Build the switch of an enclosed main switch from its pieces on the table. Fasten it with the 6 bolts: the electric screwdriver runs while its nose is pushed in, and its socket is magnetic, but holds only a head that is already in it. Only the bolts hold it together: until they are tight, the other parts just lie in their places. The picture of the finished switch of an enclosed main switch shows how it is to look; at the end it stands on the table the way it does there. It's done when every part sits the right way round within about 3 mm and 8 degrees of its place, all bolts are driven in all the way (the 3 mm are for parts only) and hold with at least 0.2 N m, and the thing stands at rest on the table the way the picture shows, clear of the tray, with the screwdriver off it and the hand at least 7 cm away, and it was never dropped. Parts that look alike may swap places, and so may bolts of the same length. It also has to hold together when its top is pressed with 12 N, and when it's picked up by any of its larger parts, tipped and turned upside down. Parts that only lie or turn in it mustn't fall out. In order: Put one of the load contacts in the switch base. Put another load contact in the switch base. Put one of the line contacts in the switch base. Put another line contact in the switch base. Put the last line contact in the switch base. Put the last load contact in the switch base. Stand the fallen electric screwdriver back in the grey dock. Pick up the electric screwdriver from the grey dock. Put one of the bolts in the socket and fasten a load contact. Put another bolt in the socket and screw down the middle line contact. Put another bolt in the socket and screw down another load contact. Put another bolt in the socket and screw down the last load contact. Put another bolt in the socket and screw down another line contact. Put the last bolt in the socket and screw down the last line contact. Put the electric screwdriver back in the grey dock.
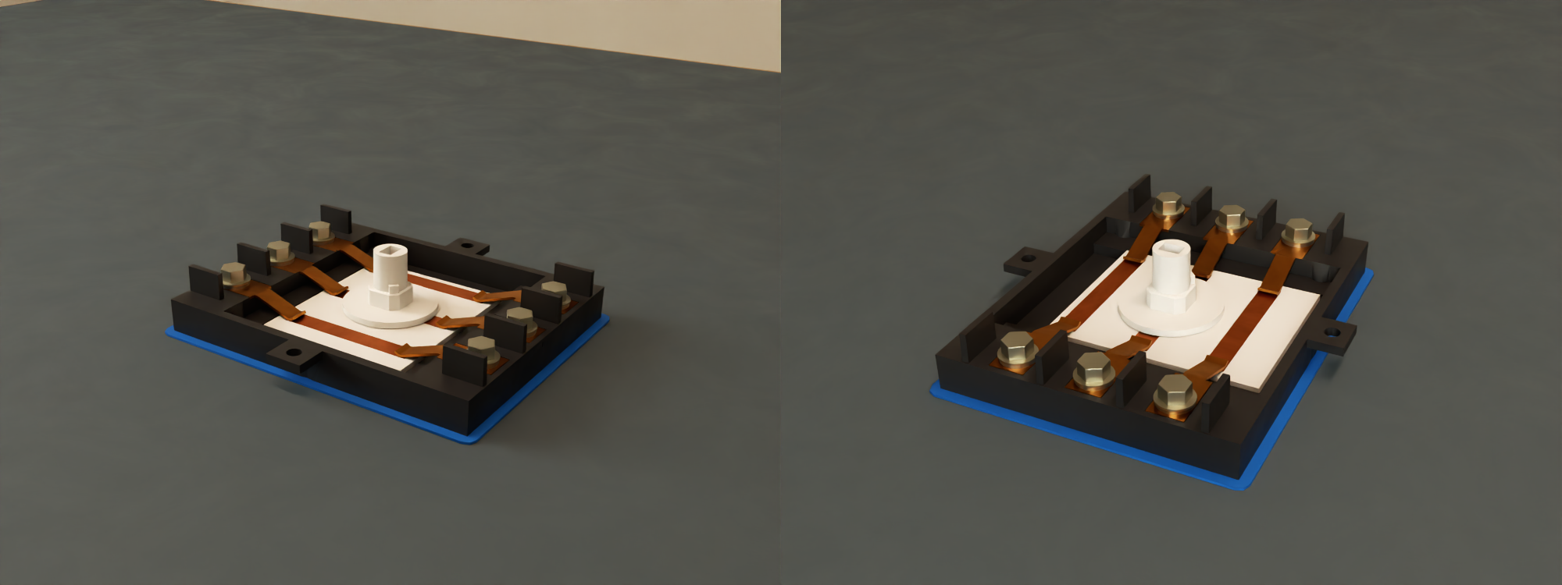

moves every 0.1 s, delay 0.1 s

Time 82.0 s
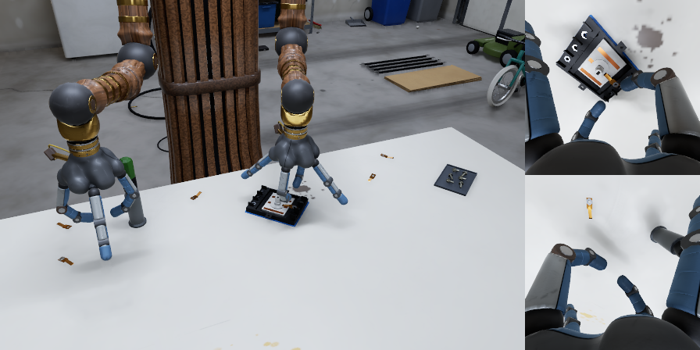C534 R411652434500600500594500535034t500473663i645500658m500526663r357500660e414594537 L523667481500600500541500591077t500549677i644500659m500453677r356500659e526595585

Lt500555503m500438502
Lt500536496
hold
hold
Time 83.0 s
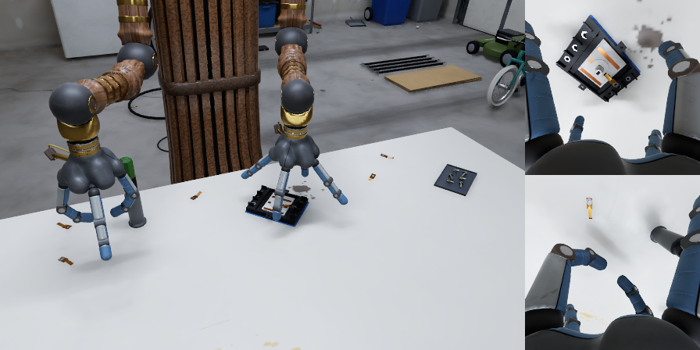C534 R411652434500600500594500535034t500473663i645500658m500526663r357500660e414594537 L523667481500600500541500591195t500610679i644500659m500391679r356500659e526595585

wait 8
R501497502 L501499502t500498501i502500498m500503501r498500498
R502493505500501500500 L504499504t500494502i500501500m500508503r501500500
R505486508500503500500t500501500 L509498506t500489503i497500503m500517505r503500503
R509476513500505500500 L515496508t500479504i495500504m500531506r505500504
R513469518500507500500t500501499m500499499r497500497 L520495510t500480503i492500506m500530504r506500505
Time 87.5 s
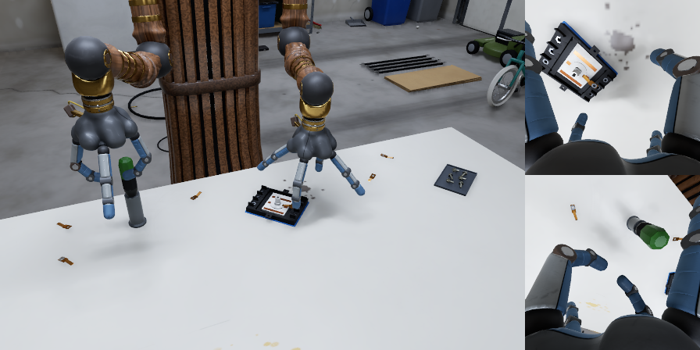C534 R418633445500600500598500520031t500475663i646500658m500525663r361500663e426595544 L535664487500600500541500591171t500596679i646500658m500405679r354500657e528596591

Re516498497
Re518497497
Re520496497
Re521496496
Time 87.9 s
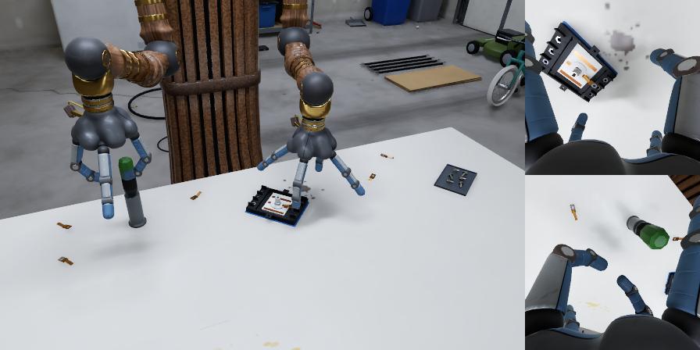C534 R418633445500600500598500520031t500475663i646500658m500525663r355500658e433594543 L535665487500600500541500591171t500596679i646500658m500405679r354500657e528596591

Re523495496
Re525494495
Re525493495
Re525492494
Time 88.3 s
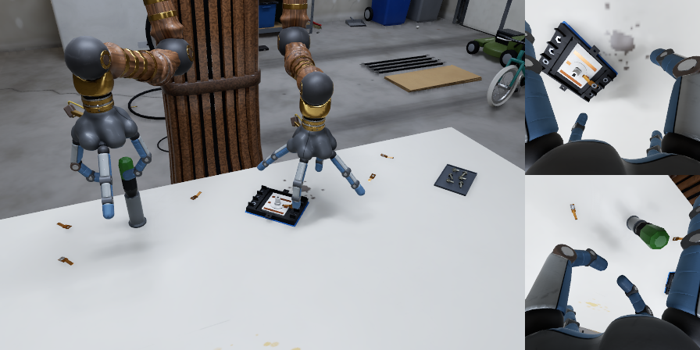C534 R418633445500600500598500520031t500475663i646500658m500525663r354500658e443591542 L535665487500600500541500591171t500596679i646500658m500405679r354500657e528596591

Re525491494
Re525491493
Re525490493
Re525489492
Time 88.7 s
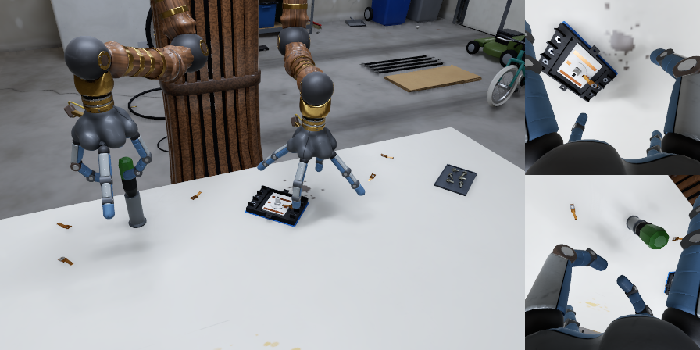C534 R418633445500600500598500520031t500475663i646500658m500525663r354500658e454587540 L535665487500600500541500591171t500596679i646500658m500405679r354500657e528596591

Re525488491
Re524487491
Re524486491
Re524485490
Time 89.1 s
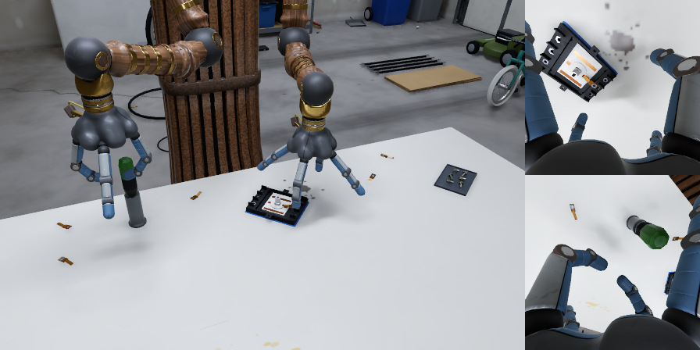C534 R418633445500600500598500520031t500475663i646500658m500525663r354500658e465582536 L535665487500600500541500591171t500596679i646500658m500405679r354500657e528596591

Re523484489
Re522484489
Re521483488
R503496506500502501500t500501499m500499499e523483493 L503498503t500496500m500504500
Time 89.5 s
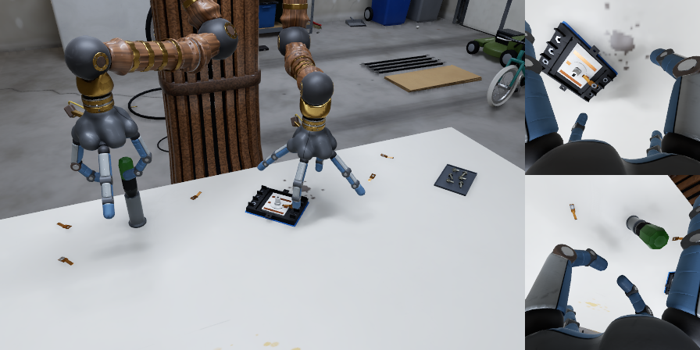C534 R418633445500600500598500520031t500475663i646500658m500525663r354500658e475575531 L535665487500600500541500591171t500596679i646500658m500405679r354500657e528596591

R512486519500508501500t500503498i498500502m500496498r501500501 L513496508t500495500m500505500
R521479532500513500500t500505497i494500505m500493496r505500504e530484523 L523495514t500492500m500509500
R525483540500516500500t500507495i493500506m500489493r508500506 L526494516t500490500m500511500
R526493542501517501500t500507496i492500506m500489493r509500507 L526494516m500512500
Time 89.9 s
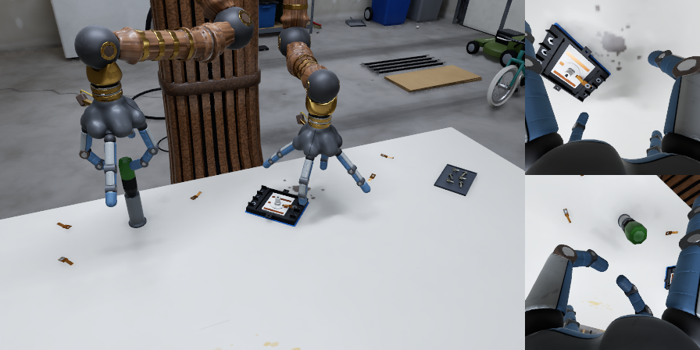C534 R425627455500600499600500506023t500478661i642500661m500521660r357500661e488567541 L542663491500600500541500591158t500589679i646500658m500411679r354500657e529596596

R526504541501517500500t500507496i492500506m500489493r508500506e529478536 L527494516t500494500m500512500
R525513539501516500500t500504499i492500506m500495498r508500506 L528494515t500495500m500512500
R523520536502515500500t500503500i492500505m500496500r508500505 L527494514t500494500m500512500
R521526534502514500500t500501502i492500505m500501503r508500505 L526494514t500493500m500512500
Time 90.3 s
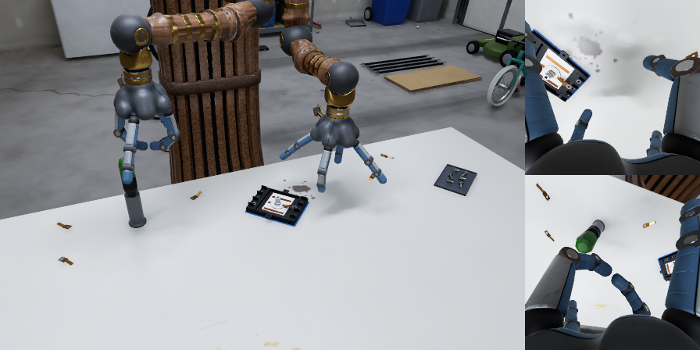C534 R436630473500600499598500480005t500486657i633500668m500510654r367500668e500557558 L554661498500600500541500591135t500581679i646500658m500425679r354500657e531596600

R520531531501513500500t500500502i492500505m500502503r508500505e516481526 L525493514t500492500m500512500
R519536529500512500500t500495506i499500501m500509508r501500501 L525493514t500492500m500512500
R517540527500511500500i516500489m500508507r484500489 L526493514t500491500m500512500
R514542524501510500500t500497503i516500489m500505505r484500489 L526493514t500489500m500512500
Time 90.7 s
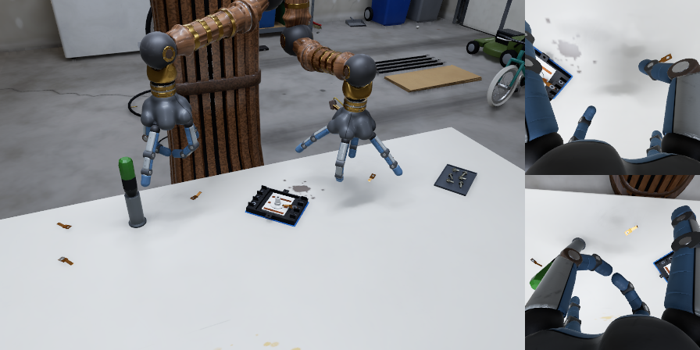C534 R445645486500600500592500461011t500484661i627500672m500514660r374500672e505551569 L566658504500600500541500591112t500571679i646500658m500439679r354500657e531596602

R512542521501508500500i513500490r487500490 L525494514t500488500m500512500
R511540518500507500500i508500493r492500493e500498507 L524494514t500488500m500512500
R509532514500505500500 L525493515t500488500m500512500
R506522510500504500500i505500496 L526493516t500488500m500512500
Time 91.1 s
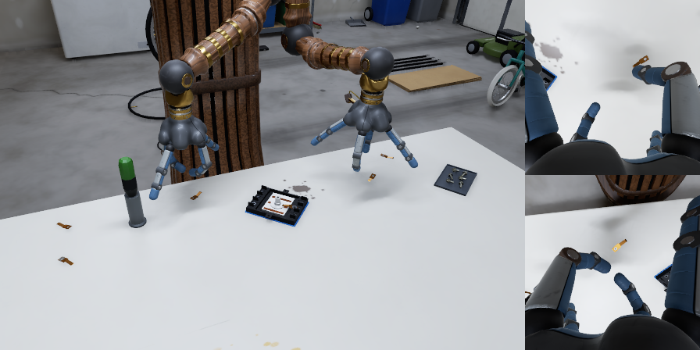C534 R451664495500600501586500450015t500483663i641500662m500518663r357500660e505550572 L578655510499600500541500591084t500557679i646500658m500453679r354500657e532596603

R502512506i505500496 L525493515t500488500m500512500
R500504502i503500497 L524494514t500488500m500512500
L521495512t500488500m500507500
L515496509t500488500m500506500
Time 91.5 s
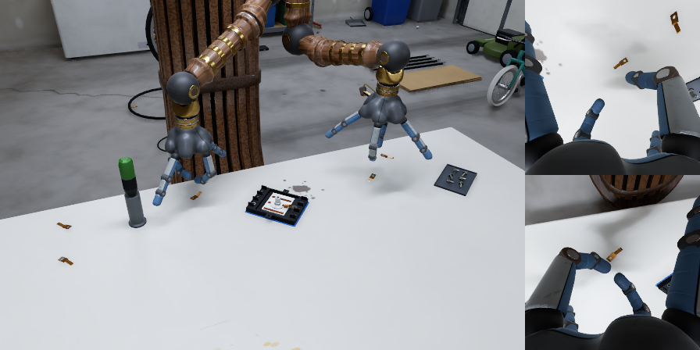C534 R452669497500600501585500447015t500483663i645500659m500518663r355500658e504550572 L590653517499600500541500591055t500542679i646500658m500467679r354500657e532596603

Ri503500497 L510497506t500488500m500505500
L506498504t500497499m500507498r501500501
Lt500489494i495500505m500521490r505500504
R499500501 Lt500481489i492500506m500531482r507500506
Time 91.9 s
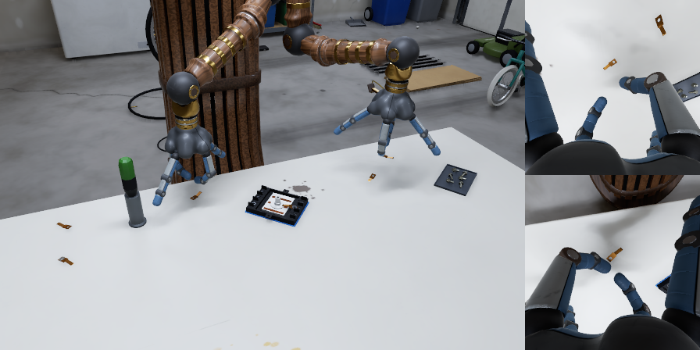C534 R452669497500600501585500448015t500483663i643500660m500518663r355500658e504550572 L594652519500600500541500591037t500531678i646500658m500474678r354500658e533596602

Lr508500506
Lt500490495i492500506m500513492r508500506
Lt500500501i492500506m500498502r508500506
Lt500512509i508500494m500475515r491500493
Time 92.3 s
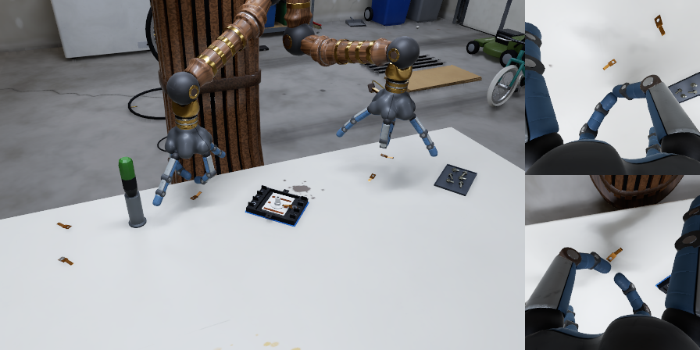C534 R452669497500600501585500448015t500483663i643500660m500518663r354500658e504550573 L594652519500600500541500591000t500514670i636500665m500499664r364500665e533596602

Li511500491m500475514
Li511500491
hold
Lt500501501r499500499
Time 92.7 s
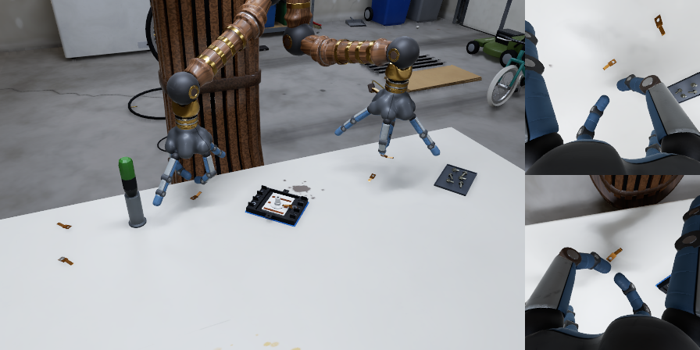C534 R452669497500600501585500448015t500483663i643500660m500518663r354500658e504550573 L594652519500600500541500591031t500526678i645500658m500475678r354500658e533596602

Lt500500499
Lt500501500
hold
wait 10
R499503500
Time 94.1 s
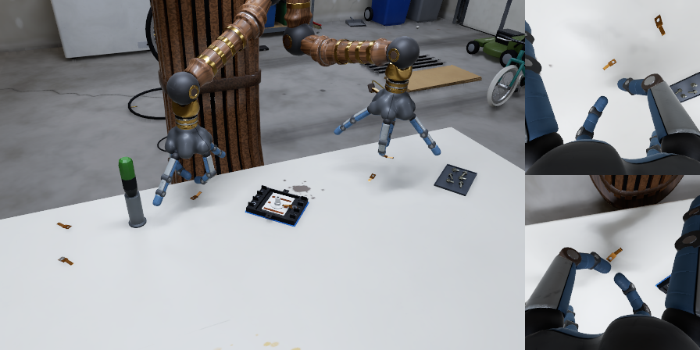C534 R452669497500600501585500448015t500483663i643500660m500518663r354500658e504550573 L594652519500600500541500591033t500527679i646500658m500474679r354500657e533596602

R498510498
R496518496500501500500
R496525494
R497527495
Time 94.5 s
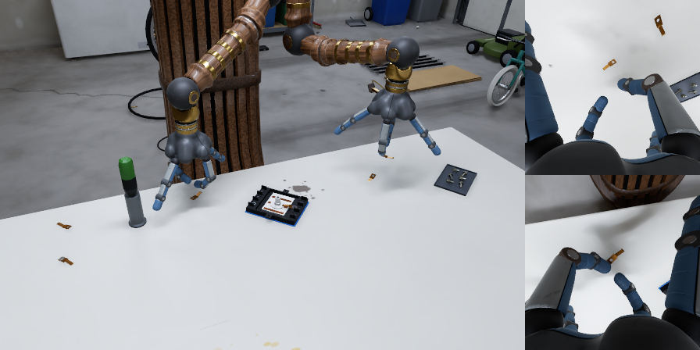C534 R452675495500600501585501447015t500483663i643500660m500518663r354500658e501555570 L594652519500600500541500591033t500527679i646500658m500474679r354500657e533596602

R498522498
R499514500499500500500e497505496
R500508501
R499504501
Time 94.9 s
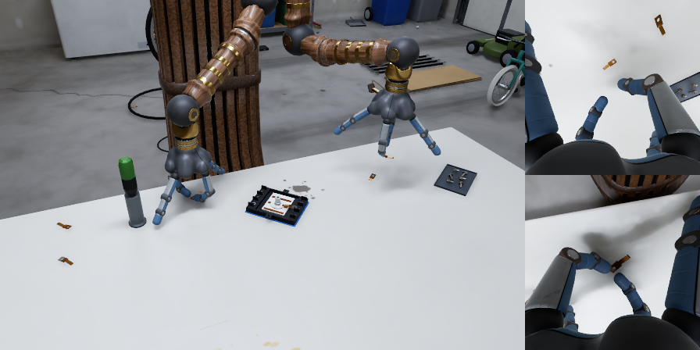C534 R451684494500600501585501447015t500483663i643500660m500518663r354500658e499558568 L594652519500600500541500591033t500527679i646500658m500474679r354500657e533596602

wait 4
Rt500499501
hold
hold
hold
Rm500501501
hold
R499499501
R499497501
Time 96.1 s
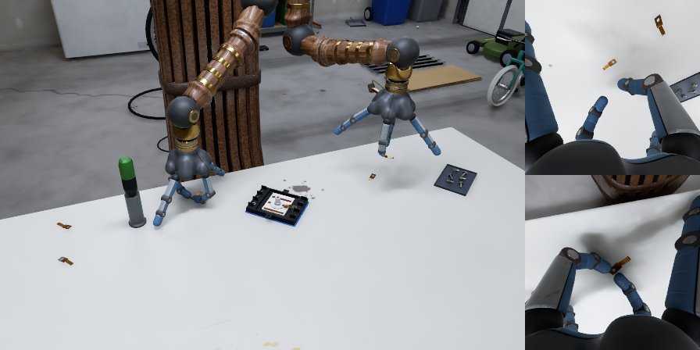C534 R451684494500600500585500447016t500483663i643500660m500518663r354500658e499558568 L594652519500600500541500591033t500527679i646500658m500474679r354500657e533596602

R500496501
hold
R499501500m500499500
R499502500t500501500
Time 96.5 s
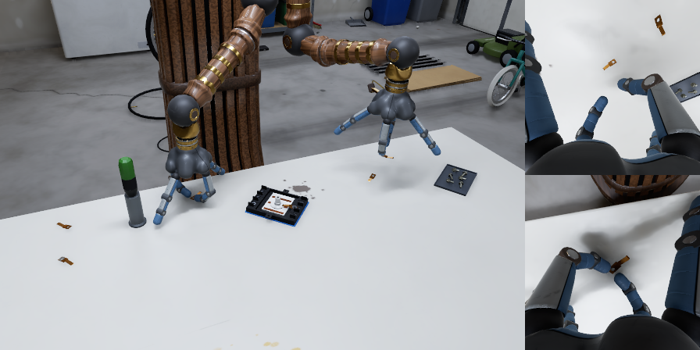C534 R451683495500600500585500447017t500482663i643500660m500518663r354500658e499558568 L594652519500600500541500591033t500527679i646500658m500474679r354500657e533596602

R499502500
Ri503500497m500499500
Rt500501500i504500496
Ri503500497m500499500
Rt500502499i502500498m500497498
Rt500504497i499500501m500494496r505500505
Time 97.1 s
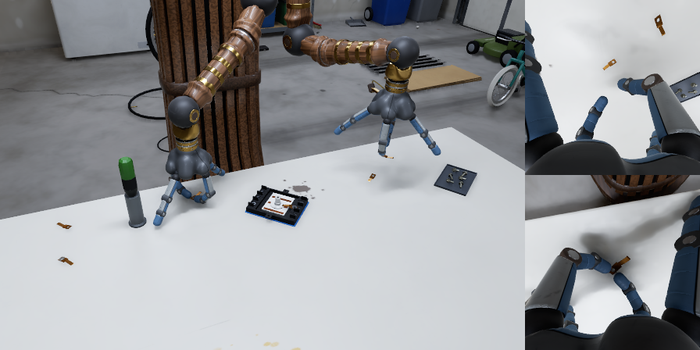C534 R451684494500600500585500447014t500483663i643500660m500517663r354500658e499558568 L594652519500600500541500591033t500527679i646500658m500474679r354500657e533596602

Ri495500504r508500506
R498500501i494500505r508500506
Ri494500505r508500506
Ri494500504r508500506
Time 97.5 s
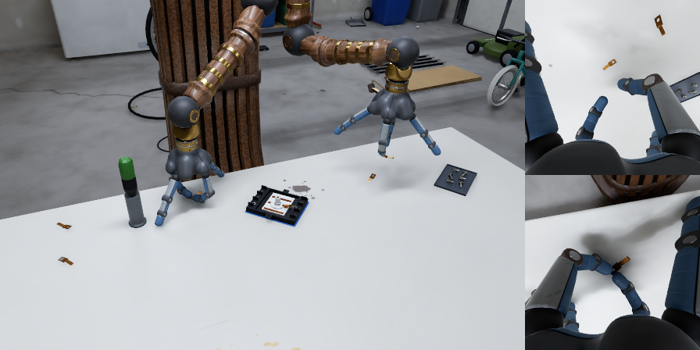C534 R451684494500600500585500447008t500486661i639500664m500513661r362500664e499558568 L594652519500600500541500591033t500527679i646500658m500474679r354500657e533596602

hold
Ri495500504r508500505
Ri492500506r508500505
R500501500r508500505
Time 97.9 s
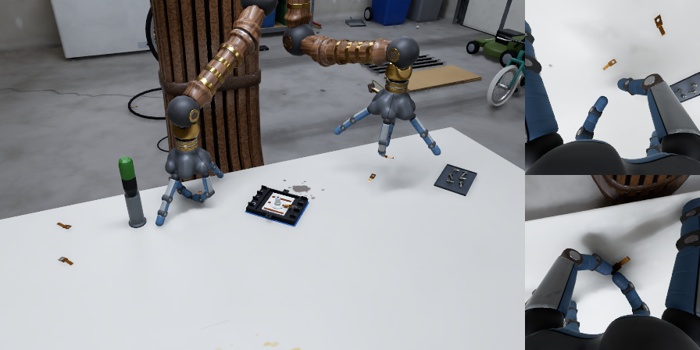C534 R451684494500600500585500447008t500486661i637500665m500513661r365500666e499558568 L594652519500600500541500591033t500527679i646500658m500474679r354500657e533596602

R500499501i495500503r508500505
R499497501i496500503r508500505
R499494501r508500505
R499491501i495500503r508500505
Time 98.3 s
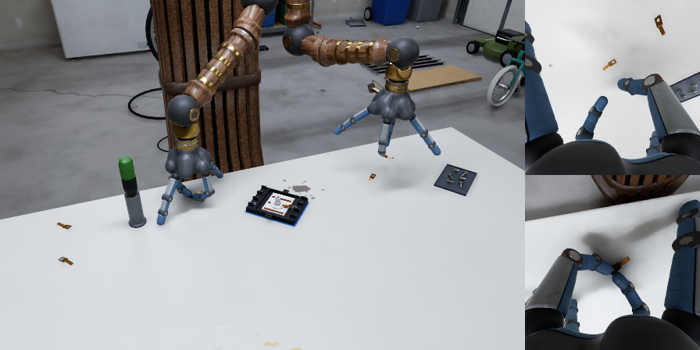C534 R451683494500600500585500447008t500486661i633500668m500513661r370500669e500557569 L594652519500600500541500591033t500527679i646500658m500474679r354500657e533596602

R499491501i499500501r507500504
R499494500r506500503
Ri498500501
R499499500i499500501
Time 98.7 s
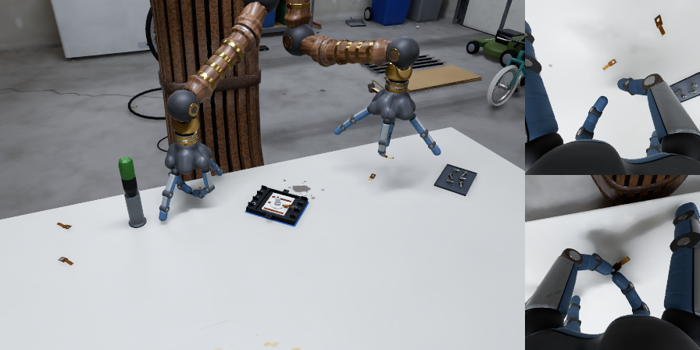C534 R451679494500600500585500447008t500486661i632500669m500513661r378500674e500556569 L594652519500600500541500591033t500527679i646500658m500474679r354500657e533596602

hold
Ri499500501
Ri500500499
Ri501500499
hold
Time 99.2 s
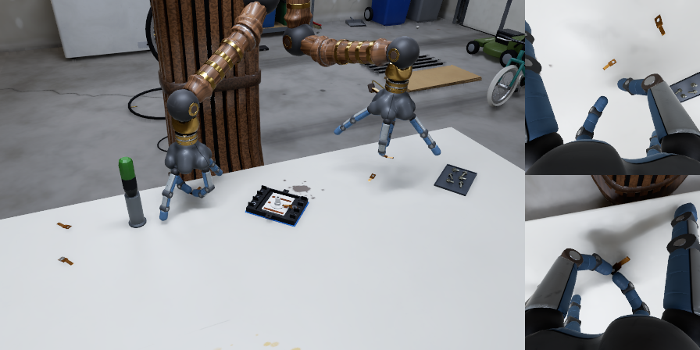C534 R451679494500600500585500447008t500486661i629500671m500513661r379500674e500556569 L594652519500600500541500591033t500527679i646500658m500474679r354500657e533596602

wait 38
R499499500
R499499499500501500500
R500500497
R501500496500501499500
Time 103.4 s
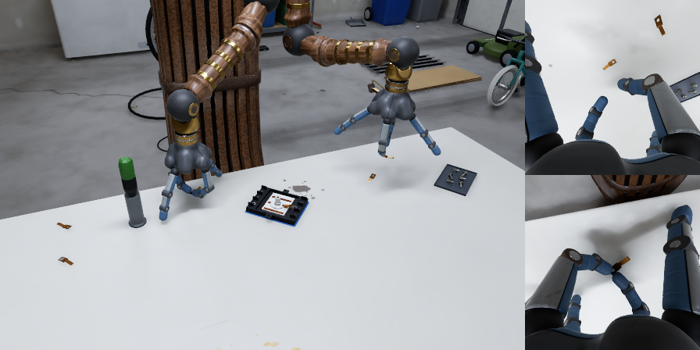C534 R452679494500600500584501446008t500486661i627500672m500513661r379500674e501556568 L594652519500600500541500591033t500527679i646500658m500474679r354500657e533596602

R501500495500502499500
R501500494500502500500t500501500e499502496
R502499492500502500500
R503499491500503499500e498502495
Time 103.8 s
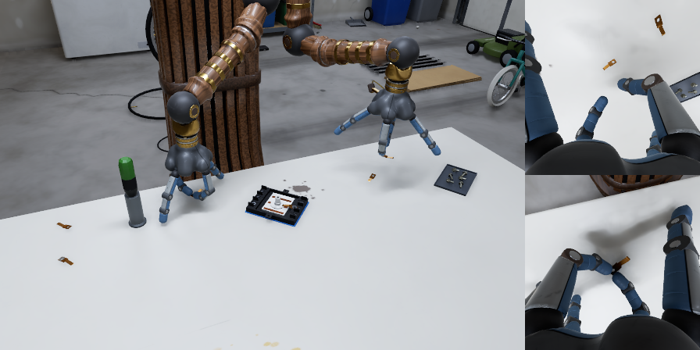C534 R453679491500600501583500444008t500486662i627500672m500513661r379500674e500557566 L594652519500600500541500591033t500527679i646500658m500474679r354500657e533597602

R503500491500504499500t500502499m500497499
R503500489500504500500e498503493
R504499487500504499500
R504499487500504499500t500503498e497504493
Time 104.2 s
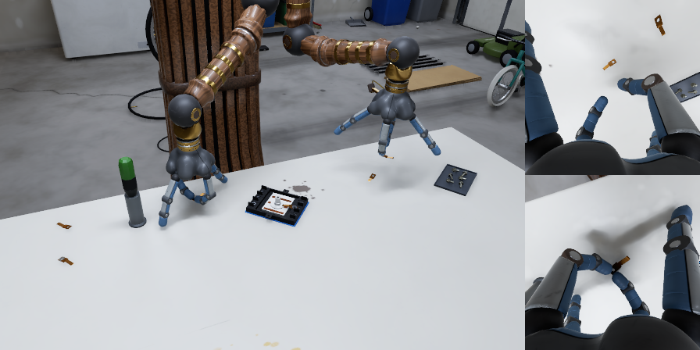C534 R455679486501600501579500439007t500486662i627500672m500513661r379500674e500558563 L594652519500600500541500591033t500527679i646500658m500474679r354500657e533596602

R505499486500504499500
R505499485500505499500e496504492
R506498483499505499500m500496497e495505493
R506498483499505499500e495505492
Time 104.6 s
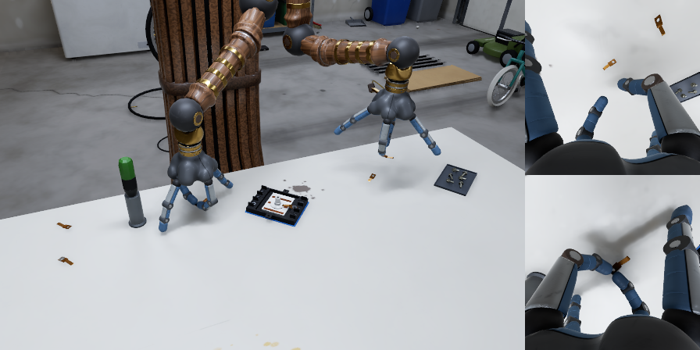C534 R458679478502600501574499433007t500486662i627500672m500513662r379500674e498559560 L594652519500600500541500591033t500527679i646500658m500474679r354500657e533596602

R507498482500506499500e495505490
R507497481500506499500e495506489
R507496481500506499500e494506490
R508496480499507498500e494506490
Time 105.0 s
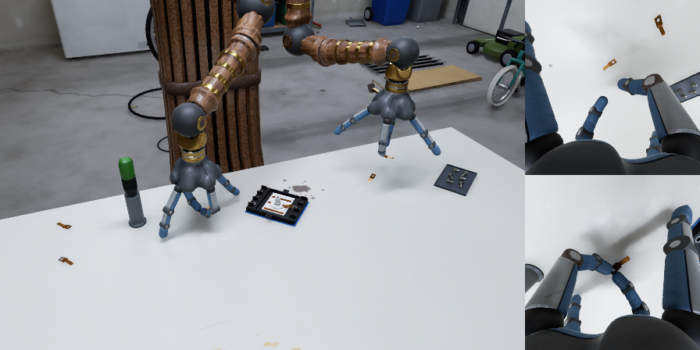C534 R461678470503600501567499426007t500486662i627500672m500513662r379500674e496562555 L594652519500600500541500591033t500527679i646500658m500474679r354500657e533596602

R509496479499507498500e493506489
R509495479500507498500e492507489
R509494478500507498500e491507489
R510493478499507498500e491508490
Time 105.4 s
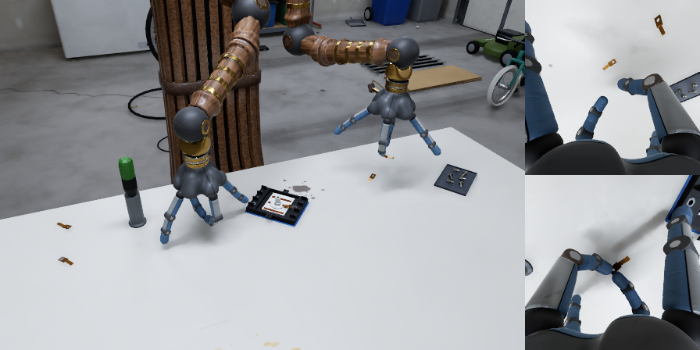C534 R466676460505600501558498419007t500486662i627500672m500513662r379500674e493564550 L594652519500600500541500591033t500527679i646500658m500474679r354500657e533596602

R511493478499508499500e490508491
R511492479499508498500e489509491
R512492480499508498500e489509491
R512491481499508498500e488510492
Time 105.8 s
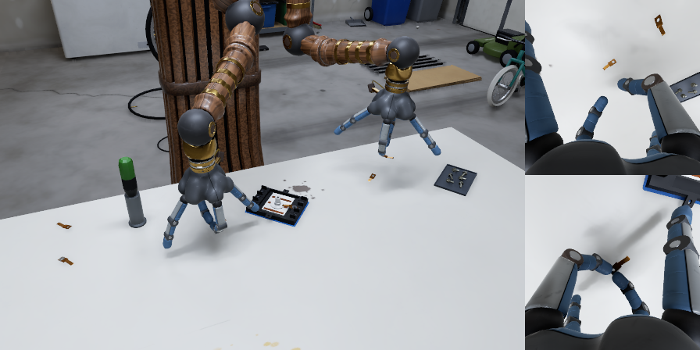C534 R472673450507600500548496412007t500486662i627500672m500513662r379500674e488568547 L594652519500600500541500591033t500527679i646500658m500474679r354500657e533596602

R512490481499508497500e487510493
R512490483499508497500e486510493
R513489485499508498500e484511495
R513488486498508497500e483512497
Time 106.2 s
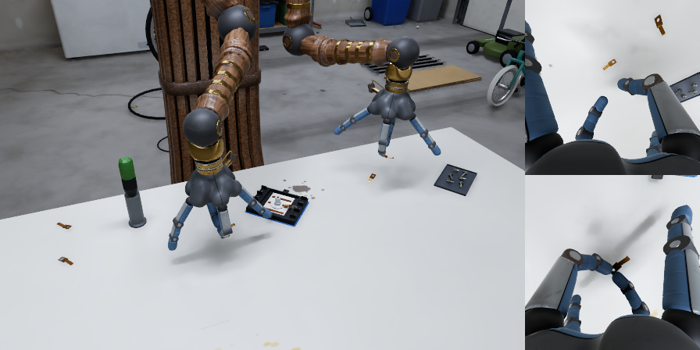C534 R478668442509600498536495407007t500486662i627500672m500513662r379500674e482573544 L594652519500600500541500591033t500527679i646500658m500474679r354500657e533596602

R512489489498508497500e482513499
R512489493499508497500e480515501
R511489497499507497500e478515503
R509490500498507497500e477515505
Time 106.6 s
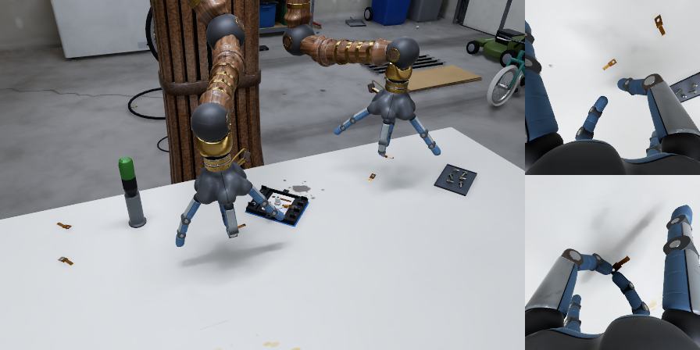C534 R484663438511599495524492403007t500486662i627500672m500513662r379500674e474579545 L594652519500600500541500591033t500527679i646500658m500474679r354500657e533596602

R508492502498506497500e476514506
R506493505499505497500e475514505
R504493506499505497500e475514505
R503494508499505497500e474513506
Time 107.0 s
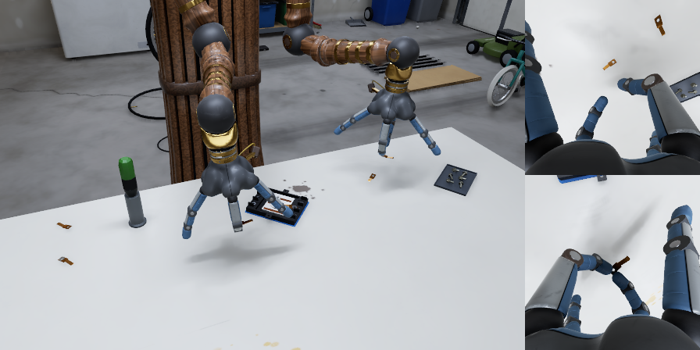C534 R488660440514599492514490402007t500486662i627500672m500513661r379500674e462585549 L594652519500600500541500591033t500527679i646500658m500474679r354500657e533596602

R501495509499504497500e473512506
R499495510499504498500e472512506
R498496511499504498500e471511506
R498496511499503497500e471509505
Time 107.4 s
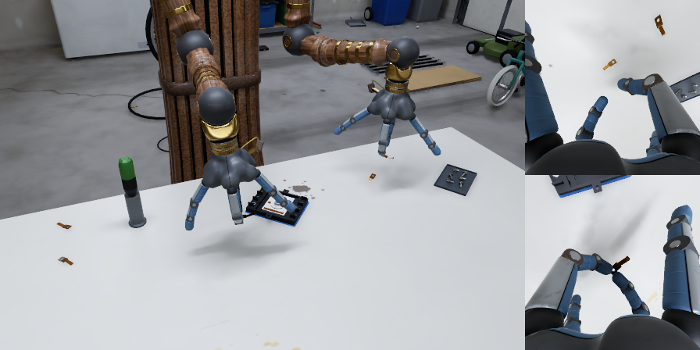C534 R488658444515598489507488401007t500486662i627500672m500513661r379500674e449591552 L594652519500600500541500591033t500527679i646500658m500474679r354500657e533596602

R496497508499503498500e470508501
R496498506499502498500e470508497
R497499506500501498500e472506496
R497499505500501498500
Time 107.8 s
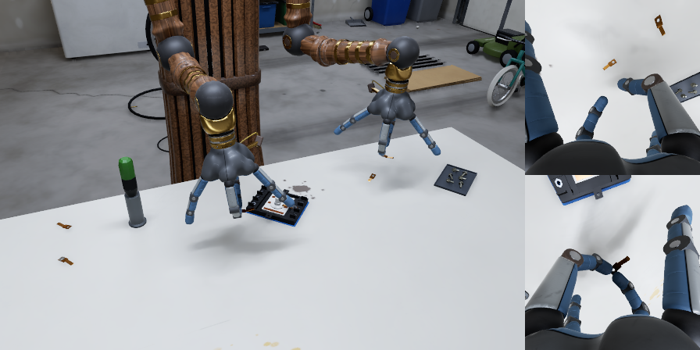C534 R488657447517598487503486401007t500486662i627500672m500513661r379500674e435594552 L594652519500600500541500591033t500527679i646500658m500474679r354500657e533596602

R497498503e501500504
R498499503e514498508 L499499501
R498499505500501499500e508499507
R496498504499502499500
